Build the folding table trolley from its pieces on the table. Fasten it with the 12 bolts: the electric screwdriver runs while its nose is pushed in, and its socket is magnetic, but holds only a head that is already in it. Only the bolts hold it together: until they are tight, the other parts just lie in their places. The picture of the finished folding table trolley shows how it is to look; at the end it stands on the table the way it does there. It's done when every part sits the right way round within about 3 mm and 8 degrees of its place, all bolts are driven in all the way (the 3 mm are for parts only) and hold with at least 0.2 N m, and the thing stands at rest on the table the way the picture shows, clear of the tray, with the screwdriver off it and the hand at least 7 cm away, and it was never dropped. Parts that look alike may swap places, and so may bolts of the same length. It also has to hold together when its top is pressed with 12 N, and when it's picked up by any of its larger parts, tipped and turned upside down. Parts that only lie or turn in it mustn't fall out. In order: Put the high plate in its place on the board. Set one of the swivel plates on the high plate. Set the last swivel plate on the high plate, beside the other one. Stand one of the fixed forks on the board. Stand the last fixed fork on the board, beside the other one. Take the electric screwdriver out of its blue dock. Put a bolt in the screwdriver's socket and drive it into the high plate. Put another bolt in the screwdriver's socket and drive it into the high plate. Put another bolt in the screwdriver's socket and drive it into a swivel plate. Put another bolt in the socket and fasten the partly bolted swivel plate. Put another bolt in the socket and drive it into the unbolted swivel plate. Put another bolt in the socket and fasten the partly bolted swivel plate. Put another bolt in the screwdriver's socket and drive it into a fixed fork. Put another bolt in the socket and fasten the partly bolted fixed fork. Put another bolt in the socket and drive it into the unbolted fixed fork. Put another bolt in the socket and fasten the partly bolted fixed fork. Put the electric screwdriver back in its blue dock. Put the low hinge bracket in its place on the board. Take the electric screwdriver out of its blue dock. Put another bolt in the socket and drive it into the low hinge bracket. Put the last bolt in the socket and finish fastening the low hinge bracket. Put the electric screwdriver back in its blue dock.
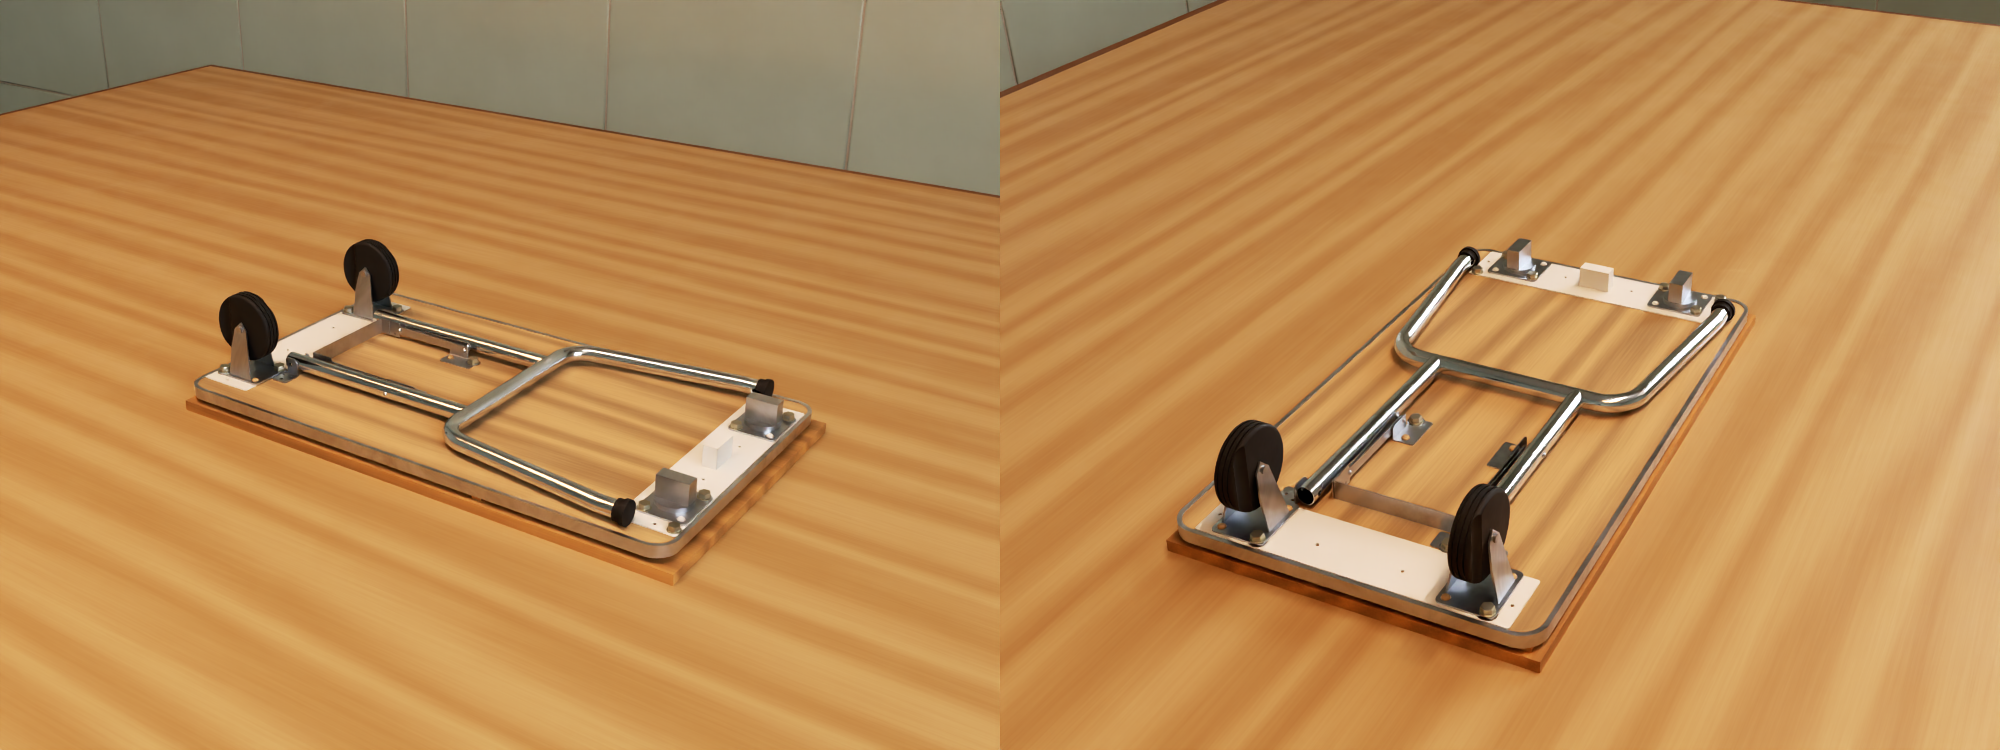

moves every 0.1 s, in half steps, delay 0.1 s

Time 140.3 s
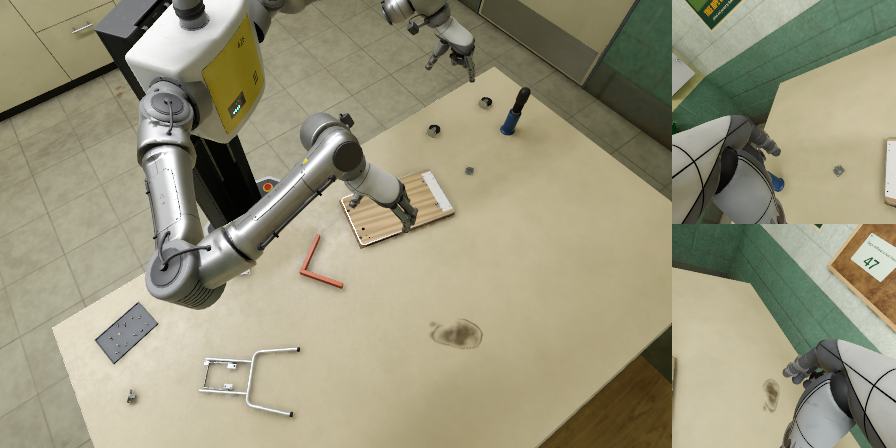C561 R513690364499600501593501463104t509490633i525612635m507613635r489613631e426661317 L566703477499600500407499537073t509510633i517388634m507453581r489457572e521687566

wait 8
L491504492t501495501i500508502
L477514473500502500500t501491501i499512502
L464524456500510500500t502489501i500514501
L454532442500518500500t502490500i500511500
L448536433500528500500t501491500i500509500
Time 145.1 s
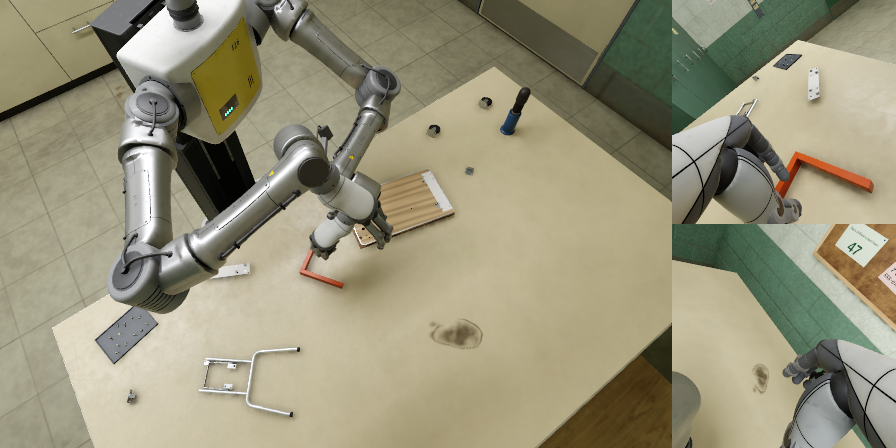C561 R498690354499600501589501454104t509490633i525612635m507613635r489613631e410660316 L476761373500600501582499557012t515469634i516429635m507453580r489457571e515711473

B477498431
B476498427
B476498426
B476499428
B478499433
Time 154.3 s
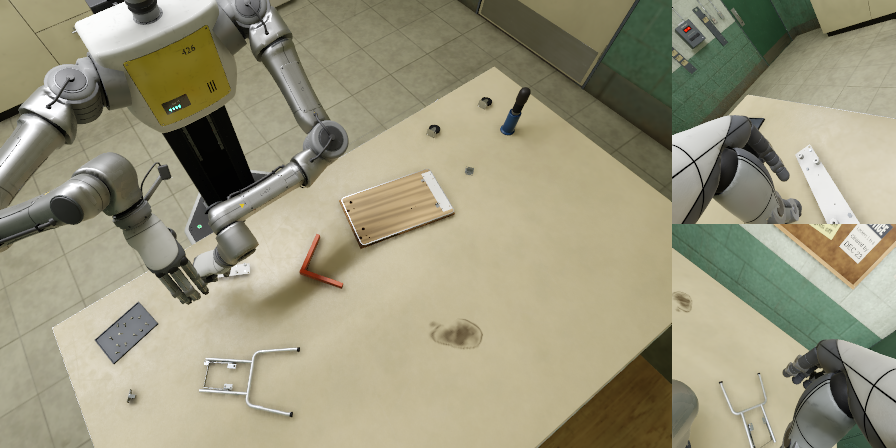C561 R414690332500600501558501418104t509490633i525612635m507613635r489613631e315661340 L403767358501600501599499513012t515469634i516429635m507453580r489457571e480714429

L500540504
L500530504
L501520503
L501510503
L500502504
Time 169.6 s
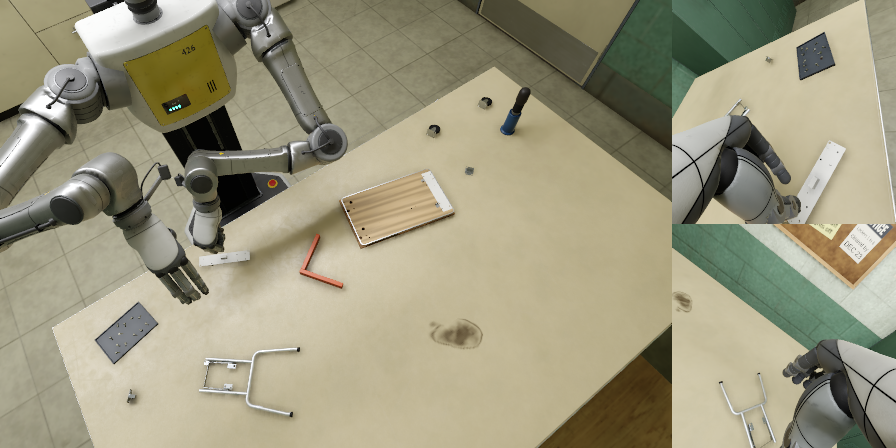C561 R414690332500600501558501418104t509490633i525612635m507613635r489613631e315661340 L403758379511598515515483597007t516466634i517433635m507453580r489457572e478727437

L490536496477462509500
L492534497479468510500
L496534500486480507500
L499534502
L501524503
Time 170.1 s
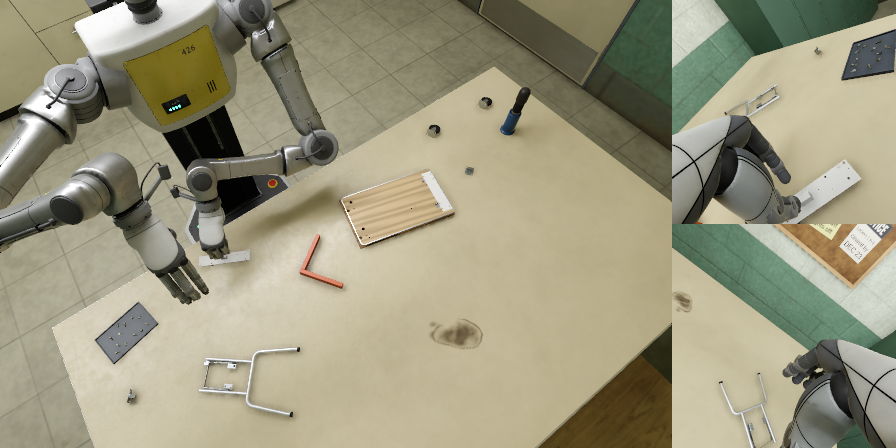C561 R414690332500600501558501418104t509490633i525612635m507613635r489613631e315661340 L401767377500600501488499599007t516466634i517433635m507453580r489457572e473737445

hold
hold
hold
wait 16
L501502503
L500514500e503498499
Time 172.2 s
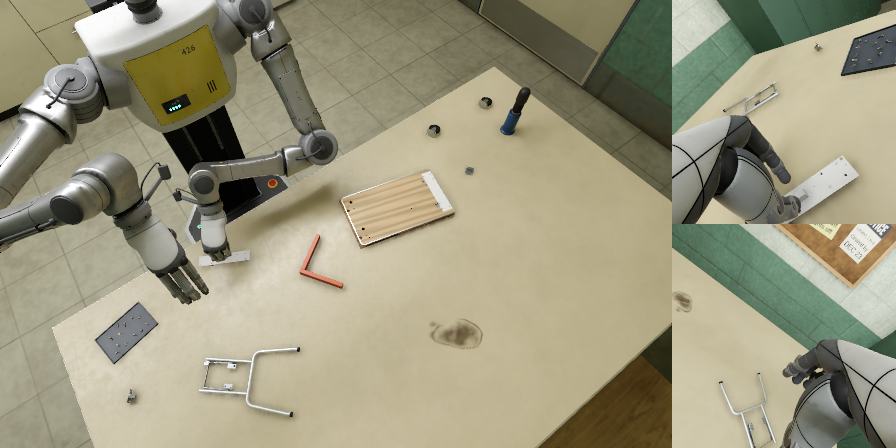C561 R414690332500600501558501418104t509490633i525612635m507613635r489613631e315661340 L401770377500600500487500599007t516466634i517433635m507453580r489457572e473738446

L501526498
L500526500
L501522503
L501512503
hold
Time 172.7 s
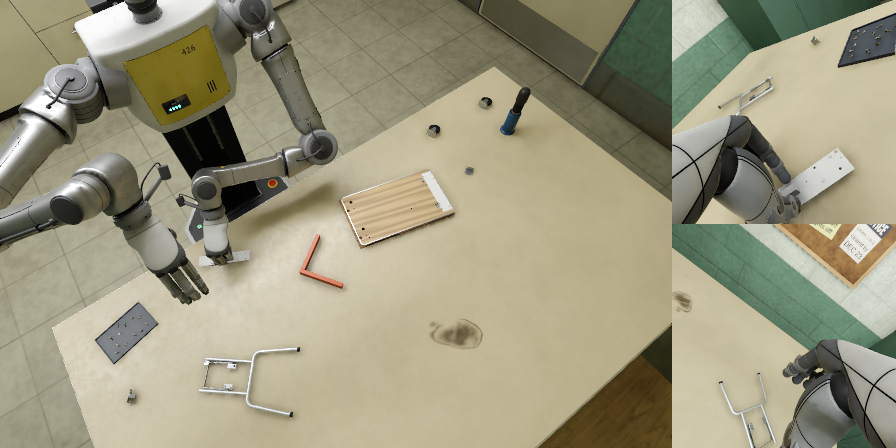C561 R414690332500600501558501418104t509490633i525612635m507613635r489613631e315661340 L401776376500600501488500599007t516466634i517433635m507453580r489457572e473739447

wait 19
Lt500497500i500502500
Lt501495500i500504500
hold
Lt501496500i501504500
Lt500498499i500502499
Lt500493498i501507498m500500498r500500498
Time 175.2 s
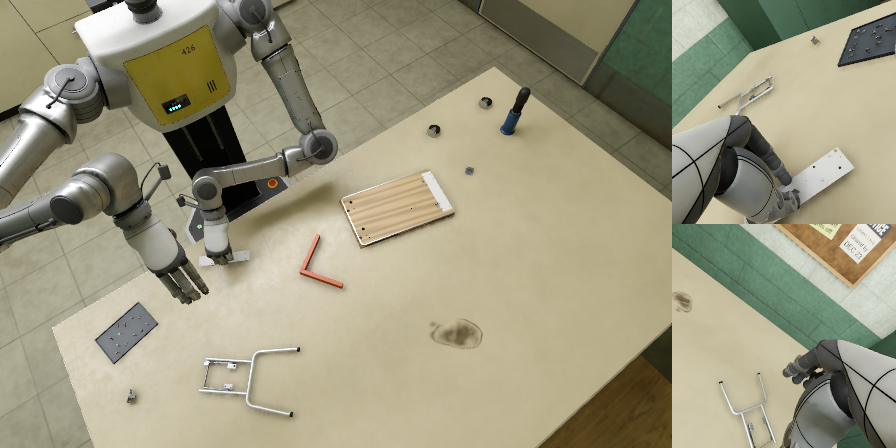C561 R414690332500600501558501418104t509490633i525612635m507613635r489613631e315661340 L401777376500600500487500599002t516462635i517436636m507453580r489457572e473739448

Lt500494498m500500497r500500497
Lt500493498i501506498m500500496r500500497
Lt500493498i501507498m500500497r500500497
Lt500492497i501508497m500500497r500500497
Lt500490497i501509497m500500497r500500497
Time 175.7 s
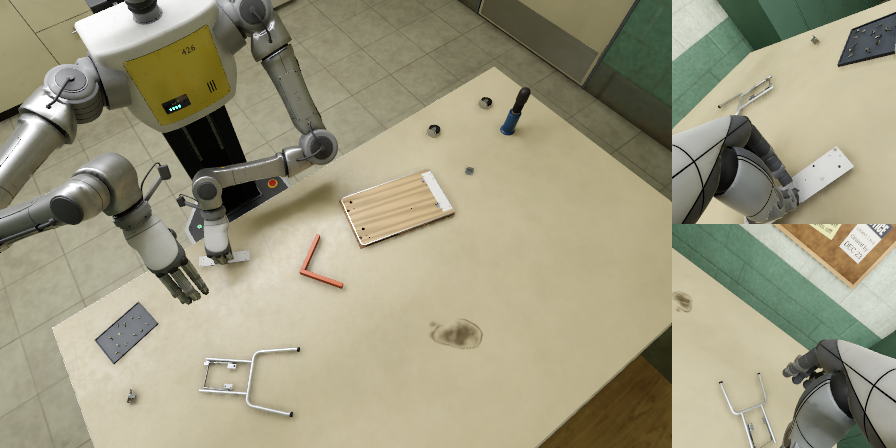C561 R414690332500600501558501418104t509490633i525612635m507613635r489613631e315661340 L401777376500600500487500599000t517460634i517440635m507453576r489457568e473739448

Lt501489497i502510497m500500497r500500497
Lt501488496i502511496m500500497r500499497
Lt501488496m500500497r500499497
Lt501487496i502512496m500500497
Lt501487496m500500497r500499498
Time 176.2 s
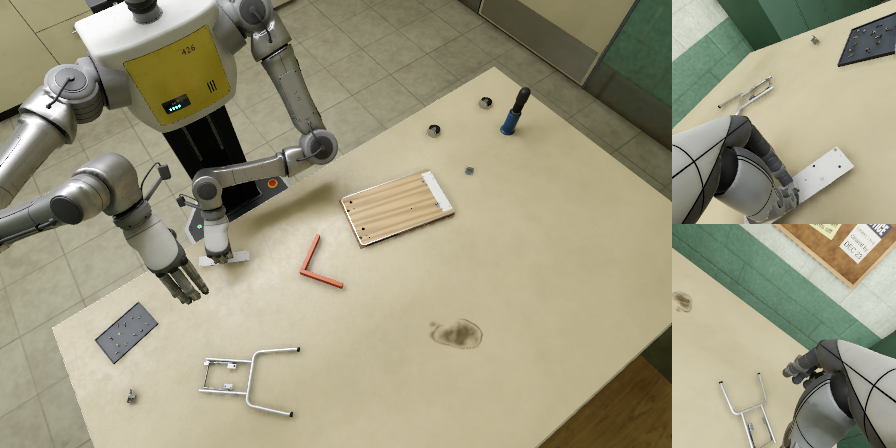C561 R414690332500600501558501418104t509490633i525612635m507613635r489613631e315661340 L401777376500600500487500599000t517459634i518440635m507453571r489456563e473739448

Lt501487496m500499498
Lt501487495m500499498r500499498
Lt501487495r500499499
Lt501488495r500499499
Lt501488496
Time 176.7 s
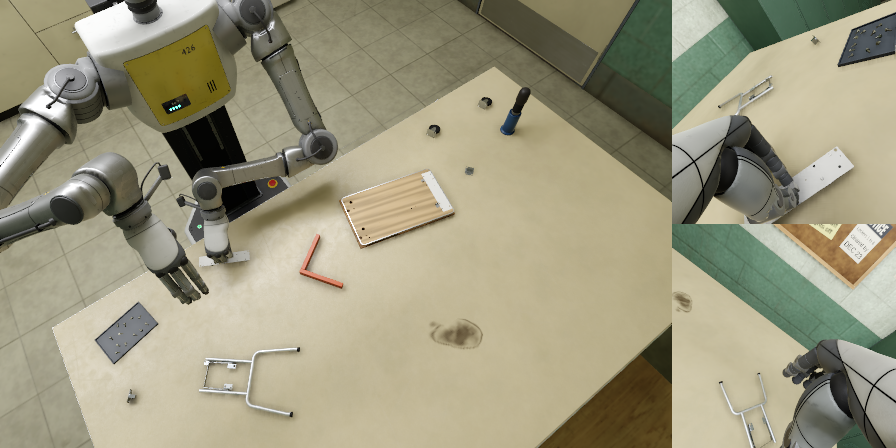C561 R414690332500600501558501418104t509490633i525612635m507613635r489613631e315661340 L401777376500600500487500599000t517459634i518440635m507452568r489454560e473739448

Lt501488496
Lt501488496
Lt501487496
Lt501487496
Lt501487496
Lt501487495
Lt501487495
Lt501487495
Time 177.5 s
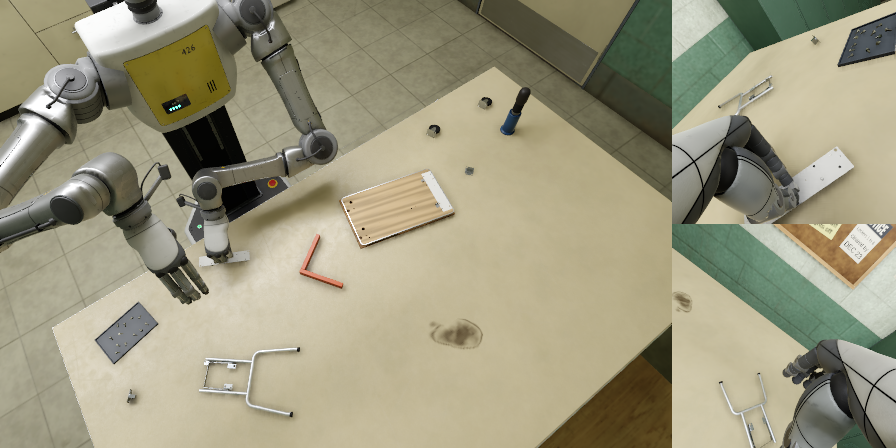C561 R414690332500600501558501418104t509490633i525612635m507613635r489613631e315661340 L401777376500600500487500599000t517459634i518440635m507452568r489454560e473739448

Lt501488496
Lt501488496
Lt502488496
Lt502487496
Lt502487496
Lt502487496
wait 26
L499488502
L501468503
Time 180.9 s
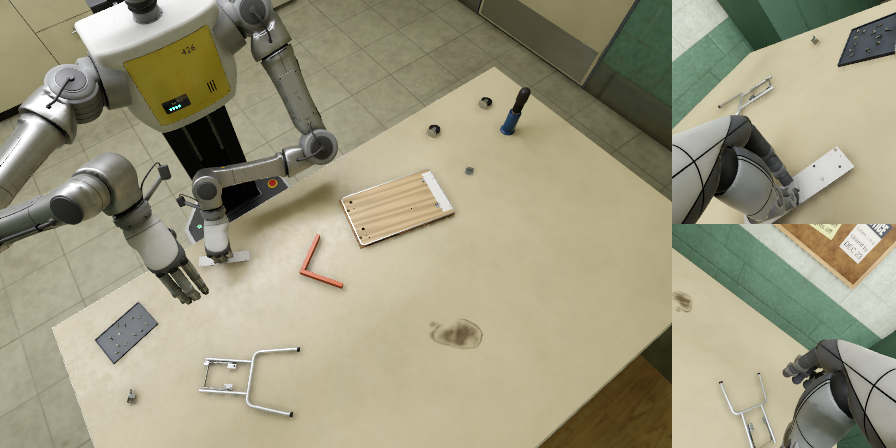C561 R414690332500600501558501418104t509490633i525612635m507613635r489613631e315661340 L401776376500600500487500599000t517459634i518440635m507452568r489454560e473739448

L511450505500504500500e519480489
L533440512500516500500t503488496
L556442519500528500500
L576452525500534500500t503488496e601448531
L587462527500534500500t503488496
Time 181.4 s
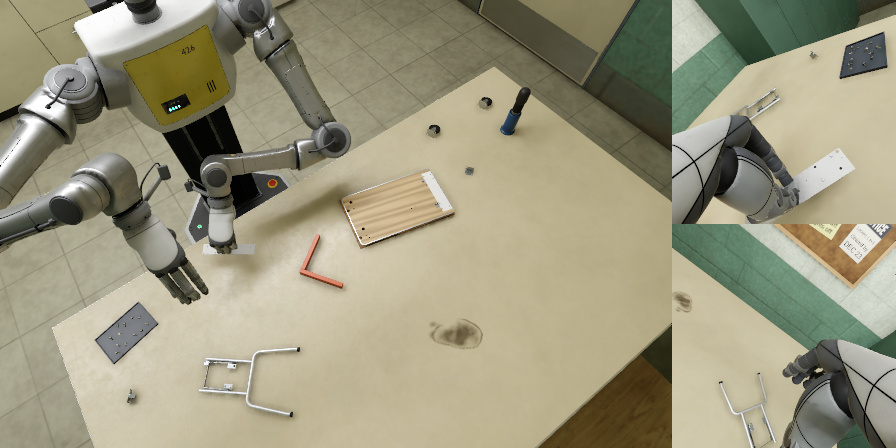C561 R414690332500600501558501419104t509490633i525612635m507613635r489613631e315661340 L409763379500600500502500600000t517459634i518440635m507452568r489454560e483733448

L592472528502534501500t503488496
L593478529502534501500t503488496
L595482530500534500500t503488496e597424571
L595482530499534502500t503488496
L595486530501534503500t503488496
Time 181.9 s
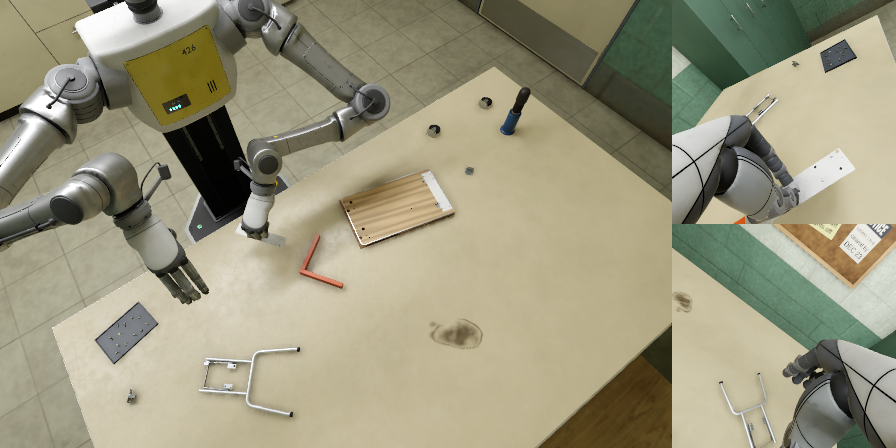C561 R414690332500600501558501419104t509490633i525612635m507613635r489613631e315661340 L434757386501600500534500594000t517459634i518440635m507452568r489454560e510716464

L595488530502534501500t503488496
L595490530500532500500t503488496
L597494531500532500500t503488496
L597498531502534501500t503488496
L597500531502534501500t503488496
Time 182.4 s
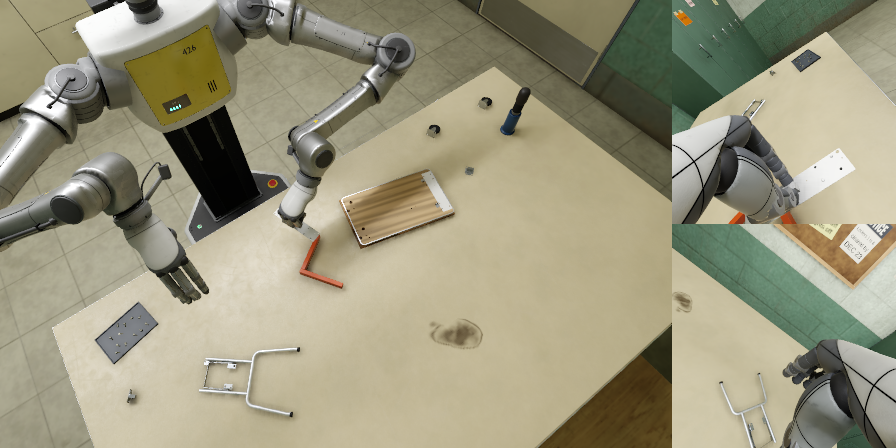C561 R414690332500600501558501418104t509490633i525612635m507613635r489613631e315661340 L460755394501600500561500579000t517459634i518440635m507452568r489454560e526693482

L598500529502532501500t503488496
L596504528500532500500t503488496
L595508530500534500500t503488496
L589512528502534501500t503488496
L582518524502534501500t503488496
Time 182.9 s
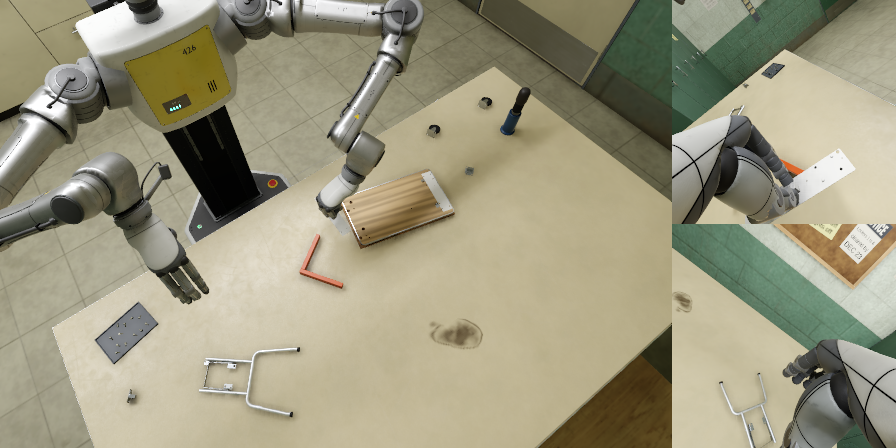C561 R414690332500600501558501418104t509490633i525612635m507613635r489613631e315661340 L485757402500600499583500556000t517459634i518440635m507452568r489454560e531673491

L571526519502530501500t504488496
L554532516501524498500t504488496
L536538514501518498500t504488496
L516540508t504488496
L504538505t504488496
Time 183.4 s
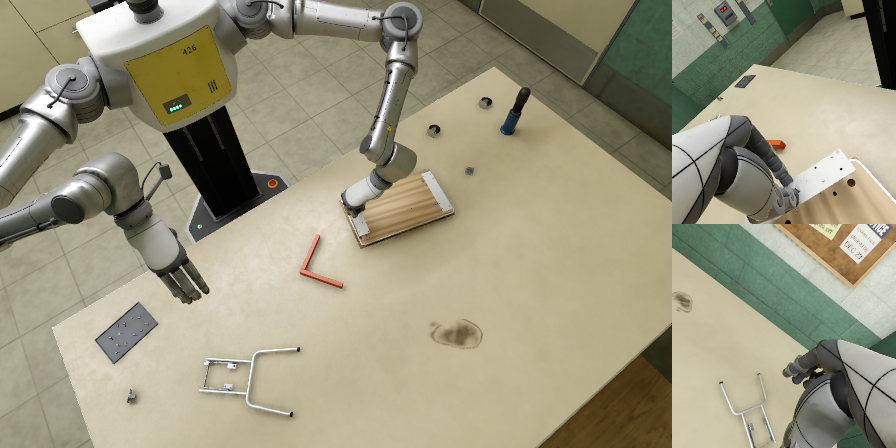C561 R414690332500600501558501418104t509490633i525612635m507613635r489613631e315661340 L500766406499600500593501536000t517459634i518440635m507452568r489454560e531678492

L501530503t504488496e495514485
L499520502t504488496
Lt504488496
Lt504488496
Lt504488496
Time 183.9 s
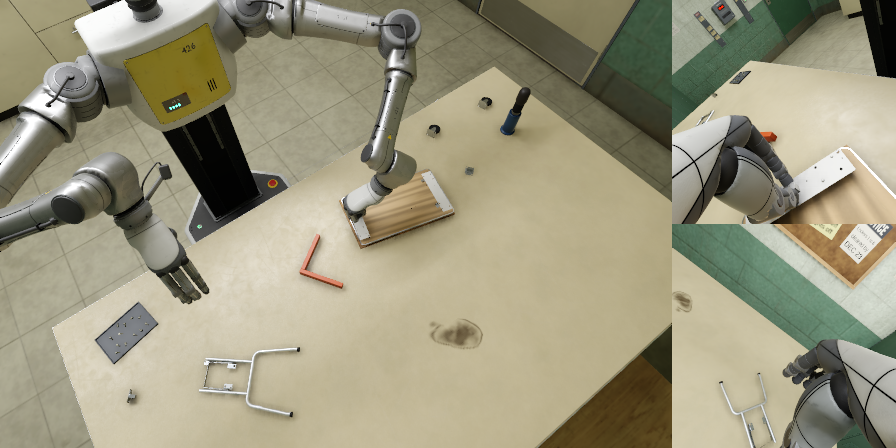C561 R414690332500600501558501418104t509490633i525612635m507613635r489613631e315660340 L500772406500600500593500536000t517459634i518440635m507452568r489454560e530682490

Lt504488496
Lt504488496
Lt504488496
Lt504488496
Lt504488496
Lt504488496
Lt504488496
Lt504488496
Lt504488496
Lt504488496
Lt504488496i501512495
Lt504488496
Lt505488496
Lt504488496
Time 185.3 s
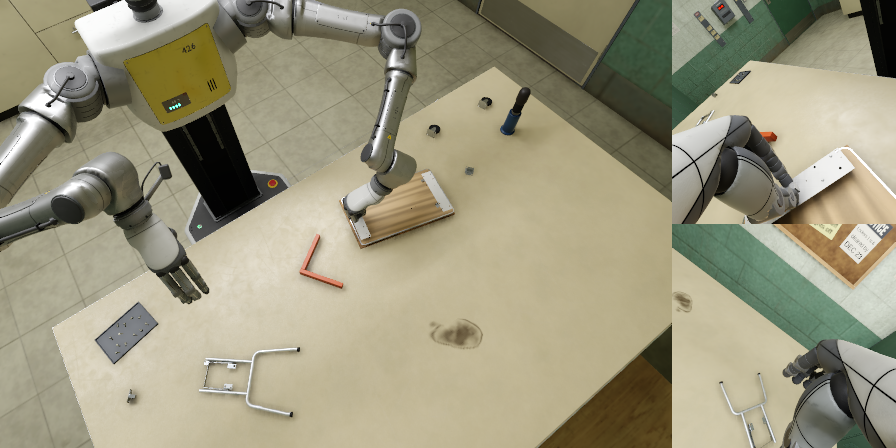C561 R414690332500600501558501418104t509490633i525612635m507613635r489613631e315660340 L500772406500600500593500536000t517459634i517440635m507452568r489454560e530682490

Lt504488496
Lt504488496
Lt504488496
Lt504488496
Lt504488496
Lt504488496
Lt504488496
Lt504488496
Lt504488496
Lt504488496
Lt504488496
Lt504488496
Lt504488496
Lt504488496
Lt504488496
Lt504488496
Lt504488496
Lt504488496
Lt504488496
Lt504488496
Lt504488496
Lt504488496
Lt504488496
Lt504488496
Lt504488496
Lt504488496
Lt504488496
Lt504488496
Lt504488496
Lt504488496
Lt504488496
Lt504488496
L499498502498498503500t504488496
L500498500495494508500t504488496
L502500501496492507500t504488496
L501502503t504488496
L497502501t504488496
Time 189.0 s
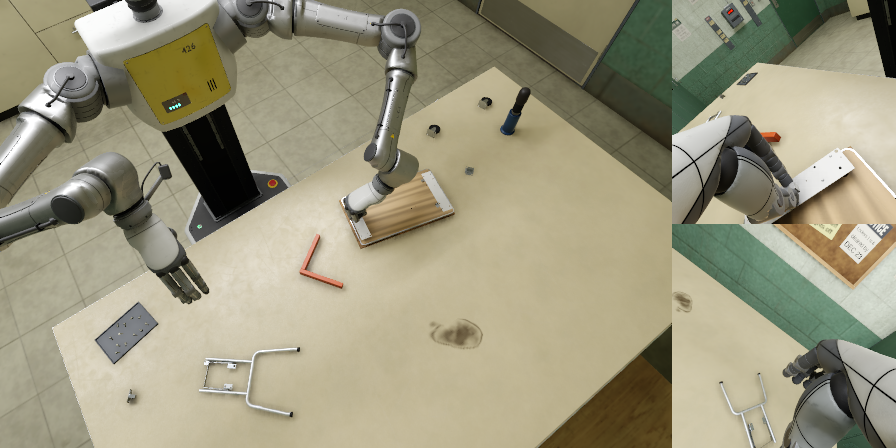C561 R414690332500600501558501418104t509490633i525612635m507613635r489613631e315660340 L500772406496600498592505539000t517459634i517440635m507452568r489454560e530683492

L497502501t504488496
Lt504488496
L499500502t504488496
Lt504488496
L497500501500502500500t504488496
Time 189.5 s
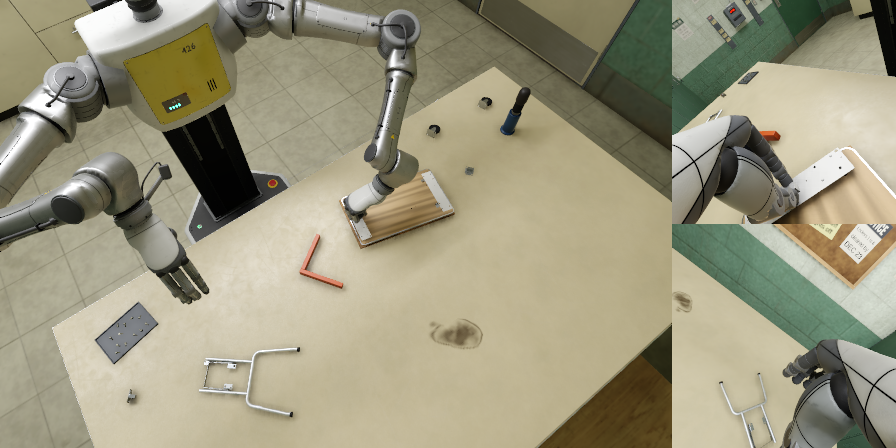C561 R414690332500600501558501418104t509490633i525612635m507613635r489613631e315660340 L500773406496600498592505540000t517459634i517440635m507452568r489454560e530684492

Lt504488496
L499500502500500500500t504488496
L498502503t504488496
Lt504488496
Lt504488496
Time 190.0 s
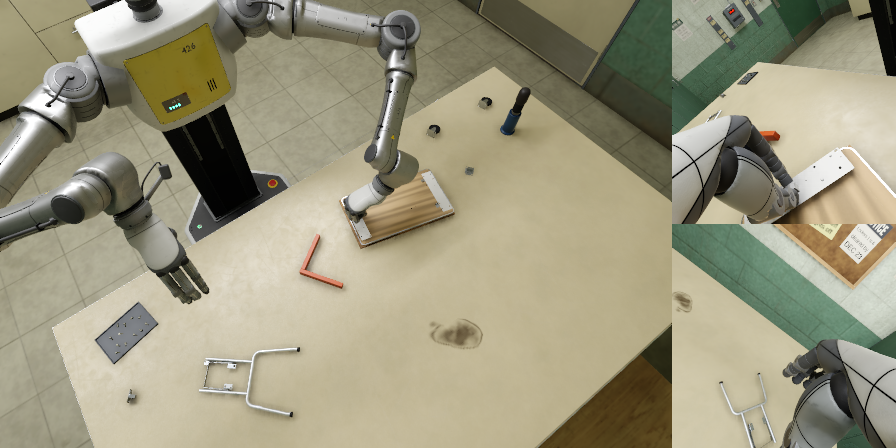C561 R414690332500600501558501418104t509490633i525612635m507613635r489613631e315660340 L500773406496600498592505539000t517459634i517440635m507452568r489454560e530684492

L499504502t504488496
Lt504488496
L499498502t504488496
Lt504488496
Lt504488496
Lt504488496
Lt504488496
Lt504488496
Lt504488496
Lt504488496
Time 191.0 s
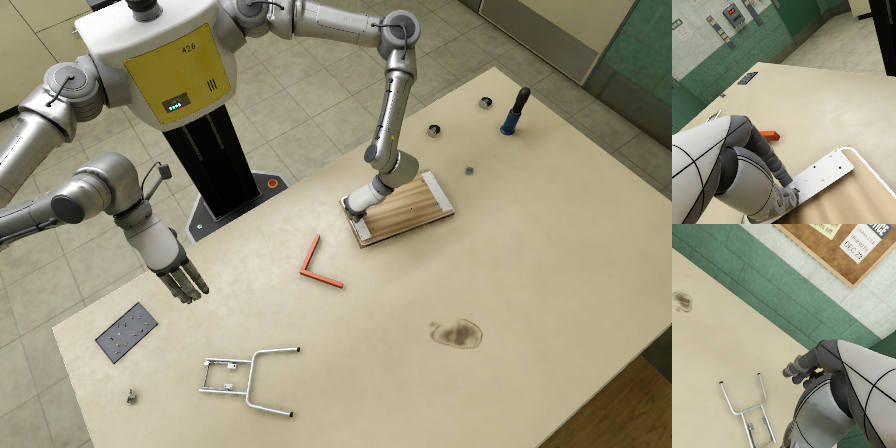C561 R414690332500600501558501418104t509490633i525612635m507613635r489613631e315660340 L500773406496600498592505539000t517459634i517440635m507452568r489454560e530684492

Lt504488496
Lt504488496
Lt504488496
Lt504488496
Lt504488496
Lt504488496
Lt504488496
Lt504488496
Lt504488496
Lt504488496
Lt504488496
Lt504488496
Lt504488496
Lt504488496
Lt504488496
Lt504488496
Lt504488496
Lt504488496
Lt504488496
Lt504488496
Lt504488496
Lt504488496
Lt504488496
Lt504488496
Lt504488496
Lt504488496
L499496502t504488496
L497492501t504488496
L497492501t504488496
Lt504488496
Lt504488496
